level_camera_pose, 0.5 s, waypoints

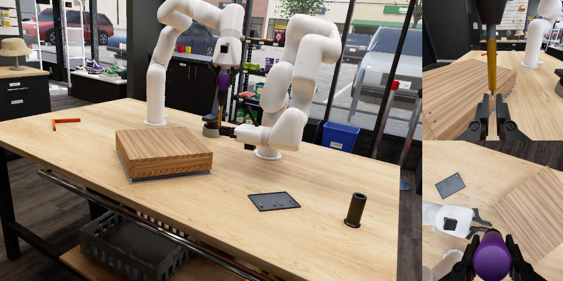R 63 176 1153, -7 91 -40, -98 1 21, 36. L 92 370 1136, -90 8 44, 44 0 90, 10. Camera 522, 3 34 94, 100 -9 0
R516544538493591460402501521036 L523593534410508544544500590010

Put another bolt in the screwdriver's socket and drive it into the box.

R494535521486591462407502538000 L538594505423553536553521582010
